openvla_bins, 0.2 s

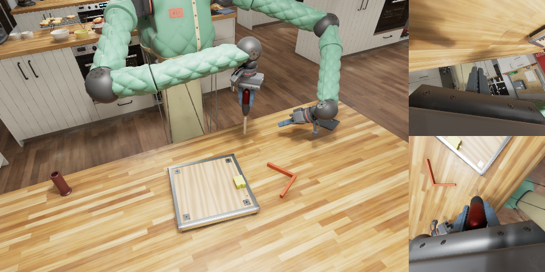R 166 -135 986, 6 77 63, -90 -23 38, 32. L 365 -55 1175, -68 26 69, -70 3 -71, 2. Base. Camera 821, -7 -77 -63

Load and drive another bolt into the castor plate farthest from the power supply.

138 120 130 129 143 140 1 104 135 117 173 106 116 0 128 128 128
